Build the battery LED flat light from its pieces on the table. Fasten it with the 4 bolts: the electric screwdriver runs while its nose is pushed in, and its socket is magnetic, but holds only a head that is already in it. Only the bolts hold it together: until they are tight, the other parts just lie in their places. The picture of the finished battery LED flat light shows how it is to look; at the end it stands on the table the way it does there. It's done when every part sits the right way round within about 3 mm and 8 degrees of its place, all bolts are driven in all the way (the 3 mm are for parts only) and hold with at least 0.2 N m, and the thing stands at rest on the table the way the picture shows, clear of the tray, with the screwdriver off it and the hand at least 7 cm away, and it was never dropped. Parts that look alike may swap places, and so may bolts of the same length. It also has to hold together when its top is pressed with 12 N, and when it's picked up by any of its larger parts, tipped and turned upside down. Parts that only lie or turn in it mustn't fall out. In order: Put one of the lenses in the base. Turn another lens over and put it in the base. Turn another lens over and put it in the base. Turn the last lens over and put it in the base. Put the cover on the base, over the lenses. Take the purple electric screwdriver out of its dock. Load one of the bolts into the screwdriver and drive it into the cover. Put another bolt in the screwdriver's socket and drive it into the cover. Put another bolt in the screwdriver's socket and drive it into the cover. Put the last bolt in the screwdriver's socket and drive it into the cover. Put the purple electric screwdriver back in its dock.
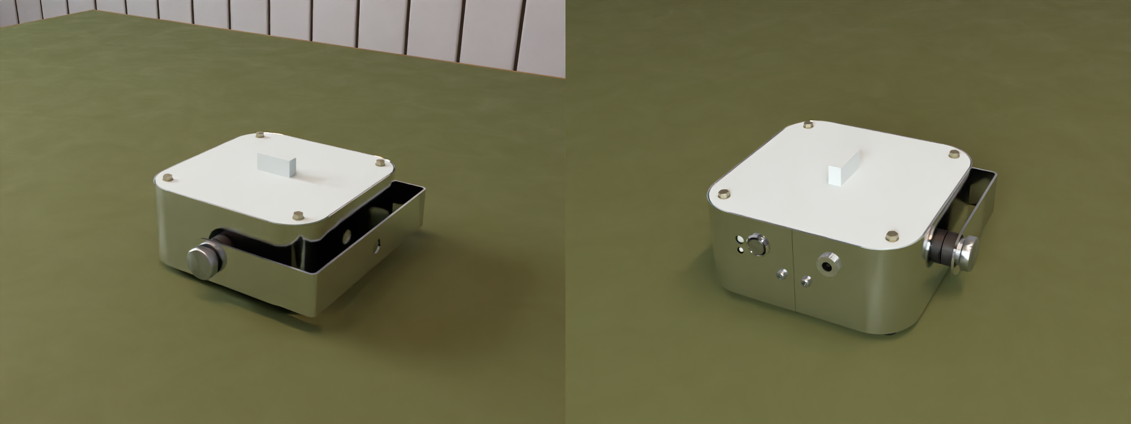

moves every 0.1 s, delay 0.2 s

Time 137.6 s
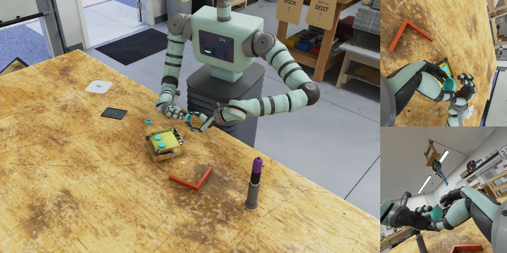C538 R496706532582500443452448430044t513511604i520567606m505567605e474733645 L498708527419499558527411536025t512483605i520444605m505446605e613680532

R502498499
hold
hold
Rt500504500i500496500m500497500
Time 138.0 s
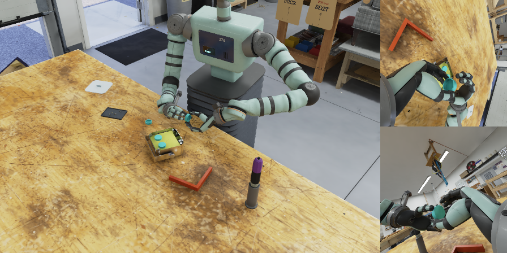C538 R497706531582501442451448430044t513511604i520567606m505567605e475733644 L498708527419499558527411536025t512483605i520444605m505446605e613680532

Rt500505500i500495500m500495500
Rt500505500i500495500
R500498501t500505500i500494500m500495500
Ri500494500m500495500
Rt500504500i500494500m500495500
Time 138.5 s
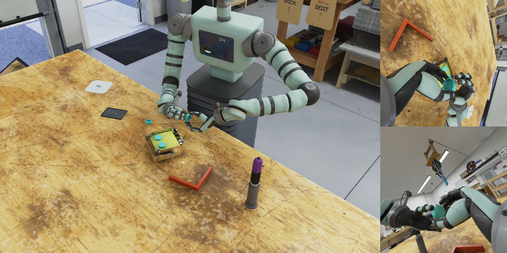C538 R497706531582501442451448430035t513515604i520563606m505563605e475733644 L498708527419499558527411536025t512483605i520444605m505446605e613680532

Rt500504500i500494500m500495500
Rt500499500i500498500m501500500
Rt500504499i499497499m500499499 Lt501488498
Rt501509498i499496498m500497498
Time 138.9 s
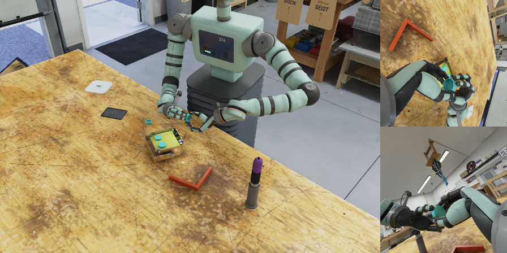C538 R497706530582501442451448430028t513517605i520557606m505558606e475733644 L498708527419499558527411536025t512483605i520444605m505446605e613680532

Rt501512498i499495498m500495498
Rt501510498
Rt501510498i499494499m500495499
hold
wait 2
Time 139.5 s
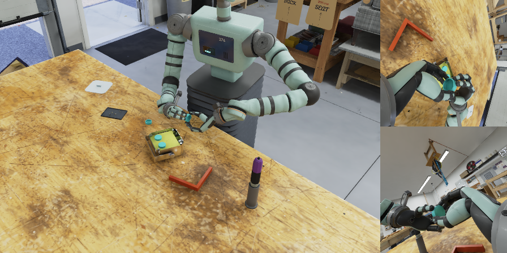C538 R497706530582501442451448430026t513519604i520557605m505558605e475733644 L498708527419499558527411536025t512483605i520444605m505446605e613680532

hold
hold
Lm500504499
Rt500510498
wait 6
Lt501490498
Lt501495499i499503499m500502499
Rt501510498 Lt500501500i500499500m500499500
Lt500501500
Lt500502500i500498500m500498500
Lt500502500i500498500m500498500
Lt500504500i500496500m500496500
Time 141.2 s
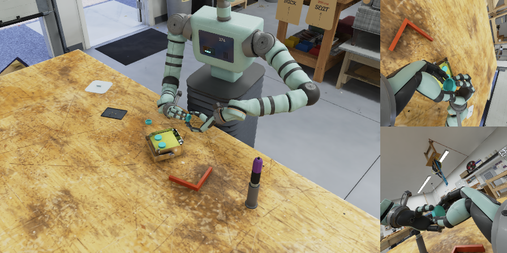C538 R497706530582501442451448430026t513519604i520557605m505558605e475733644 L498708527419499558527411536030t512485605i520442605m505444605e613680532

Lt500507500i500491500m500488500
Lt501504500m500490500
Lt501501500
hold
Li500499500m500499500
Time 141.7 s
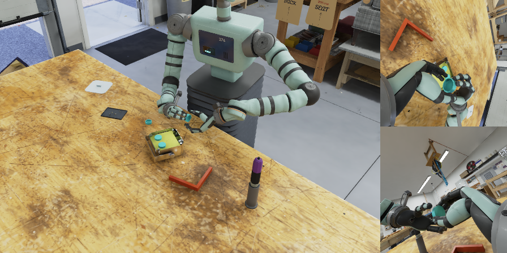C538 R497706530582501442451448430026t513519604i520556605m505558605e475733644 L498708527419499558527411536044t512491605i520434605m505434605e613680532

Lt500499500
L501498501
L503499499
L508499496
L512499494
R499499502500499501500 L514499493
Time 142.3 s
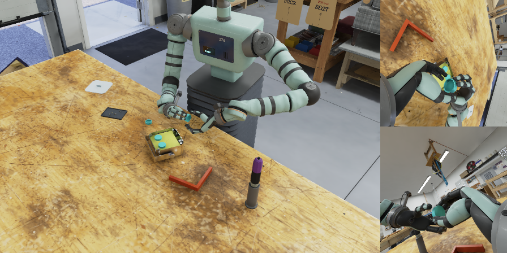C538 R497706530582501442451448430026t513519604i520556605m505558605e475733644 L499708526419499558527411536044t513489605i520433605m506432605e614680532

R498500503500498503500 L514498493
R496501504500497507500e482495500 L512498494
R494503506501495510500 L508498497
R492504507501493513500 L506498499498501499500
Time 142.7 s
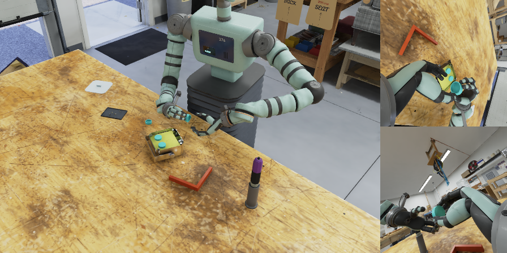C538 R497706531583504444455446429026t513519604i520556605m505558605e473733644 L505708522419499558527411536044t513489605i520433605m506432605e618679534

R490506508501492515500 L507498499494503497500
R491505508501492516500 L513499498488507494500
R493504507502491517500 L519500497483510491500
R494504506502491517500 L521500498480511490500
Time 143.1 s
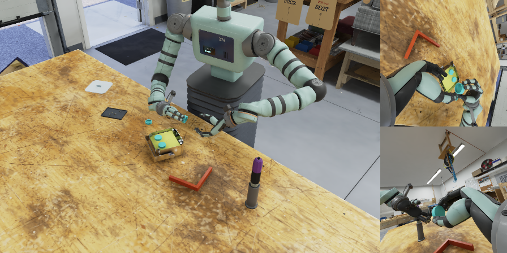C538 R494710534586522453474440424026t513519604i520556605m505558605e461729644 L509708521421505561526413541044t513489605i520433605m506432605e620677535

R494504506501492516500 L518500498478512489500
R494503506501492516500 L516499498477513489500
R494503506502491517500 L515499498478513489500
R495503506502491517500 L515500500478513488500
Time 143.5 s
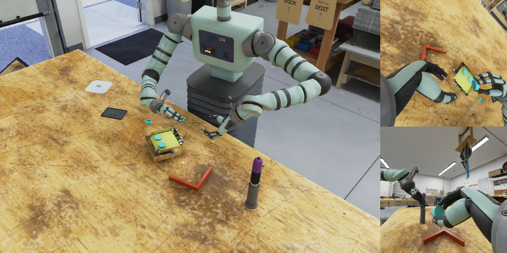C538 R491714537582544464499439421026t513519604i520556605m505558605e449723643 L518709519435537567523426563044t513489605i520433605m506432605e623670535

R496503507502491516500 L515500500478512488500
R496503506501492516500 L515500499478512489500
R496503506501492517500i500495499 L515501500478513489500
R496503506502491517500 L515500500478513489500
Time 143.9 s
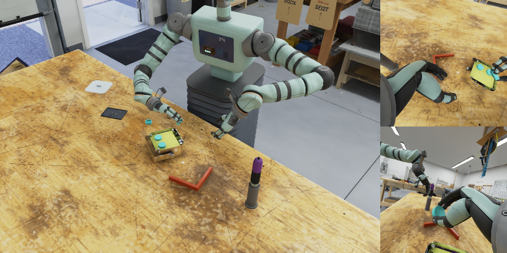C538 R488717540572565477524444420026t513519604i520556605m505558605e441715640 L525711518456567559526446580044t513489605i520433605m506432605e624664536

R497503506502491517500 L515499500478512489500
R496503505502492516500 L516500500478512489500
R495503505501492516500 L517500500478512488500
R494504506501491517500 L519501500479512488500
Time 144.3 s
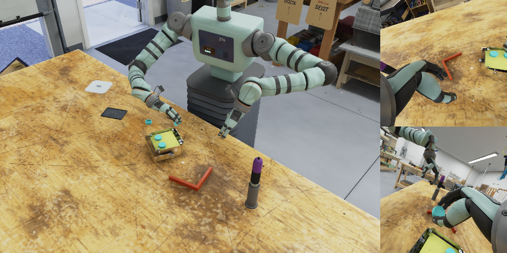C538 R486720542556582487547456424026t513519604i521556605m505558605e435707637 L532712517478590538536471589044t513489605i520433605m506432605e627660537

R495504506502491517500 L519503500480512489500
R495504506502492517500 L517503500483510492500
R496504507502492516500 L512502500488506494500
R496505508502491516500t501511498i498494499m499495499 L506501501494503496500
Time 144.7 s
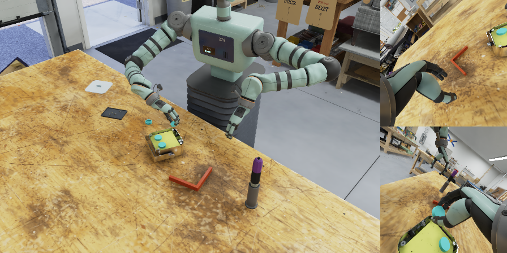C538 R482723545535594495566472430026t513519604i521556605m505558605e431700633 L541714515497599510549492587044t513489605i520433605m506432605e630657539

R495506509501491517500t500508499i499496499m499493498
R495507508501493515500t500505499i499496499m500496499
R496509507501494513500i500497499 L500498501500500500500
R502495500499502495500t500503500i500497500m500498500
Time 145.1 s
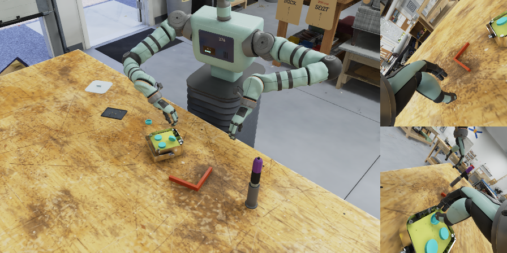C538 R479727548511599501579492439009t514529602i519550604m505552604e430693629 L544715515502600502552497585044t513489605i520433605m506432605e632656541

Rt500502500i500498500m500498500
Rt500502500i500498500m500498500
R500499501500500500500t500503500i500497500m500497500
Rt500503499
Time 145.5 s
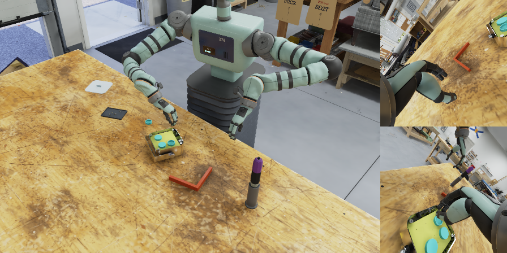C538 R480726548513599500578490438003t514532602i519547604m505549603e429693629 L544715515502600502552497585044t513489605i520433605m506432605e632656541

Rt500503499i500497500m500497500
Rt500503499
Ri500497500m500498500
Ri499497499m500498500
Rt500503500
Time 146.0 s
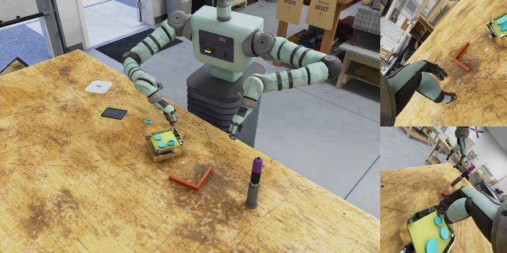C538 R480727548512599500578490438000t514535602i520544604m505545603e429693629 L544715515502600502552497585044t513489605i520433605m506432605e632656541

Ri499497499m500498500
hold
Rt500504499i500496499
Rm500498500
Rm500498499
Rt501505499i499496499
Rm500498499
Rt501505498
Rt501505498i499495498m500498499
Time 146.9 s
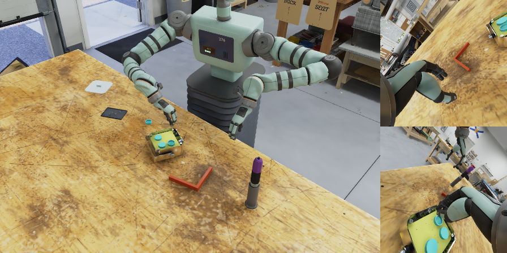C538 R480727548512599500578490438000t513536603i520542605m505543603e429693629 L544715515502600502552497585044t513489605i520433605m506432605e632656541

Rm500497499
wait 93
R499499500i498496499m500499500
R499499499500499501500t500501500i499500500m500501500
R500500497500497502500t499494501i501507500m500507501
R501502494500496502500t499494502i501507501m500506501
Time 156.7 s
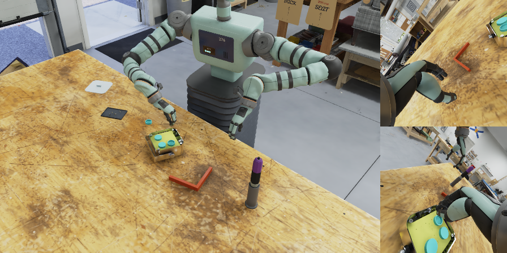C538 R479727547512599500578491438000t513536603i520542605m505542604e430693629 L544715515502600502552497585044t513489605i520433605m506432605e632656541

R501504491500495503500t500492501i501509500m500508501
R501505488500493504500t500493501i499507500m500506501
R501505486500493505500t500494500m500505500
R500506486499493505500t500494500i499506500m500506500
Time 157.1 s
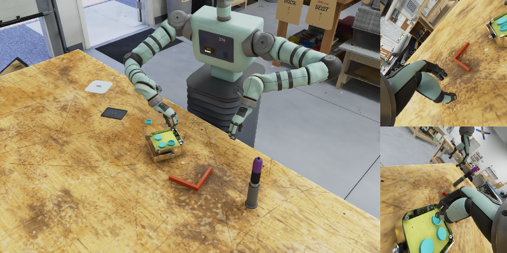C538 R479729544508600502583494444008t513529604i521550606m505550605e432692625 L544715515502600502552497585044t513489605i520433605m506432605e632656541

R500507487499493505500i500504500
R500507488500493505500t500495500i500505500m500506500
R499508492500495504500t500496500i500504500
R500510497t500491500i500508500m500508500
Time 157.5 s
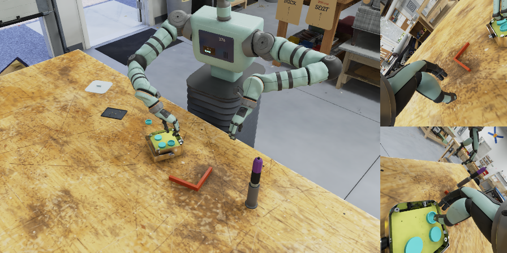C538 R479732537501600502589500454021t513523604i520556605m505556605e438691617 L544715515502600502552497585044t513489605i520433605m506432605e632656541

R500508500t500492500i500507500m500507500
R499503501499500500500
hold
hold
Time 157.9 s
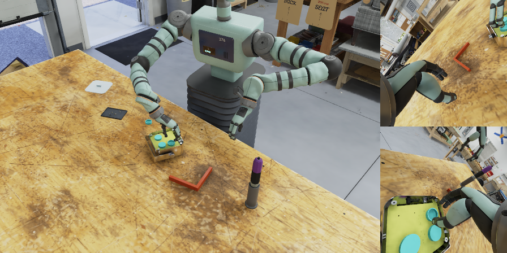C538 R479736535498600502590502457037t512515604i520564605m505564605e442691614 L544715515502600502552497585044t513489605i520433605m506432605e632656541

hold
hold
R500498502
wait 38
R500503502500500499500
R500508502501500498500
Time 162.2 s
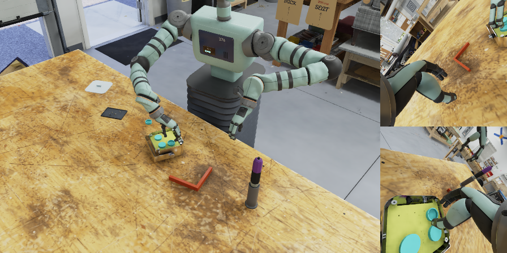C538 R479736535499600502590502457040t512513604i520565605m505566605e442691614 L544715515502600502552497585044t513489605i520433605m506432605e632656541

R500510502
R499509502501500499500
R499508501
R499506501
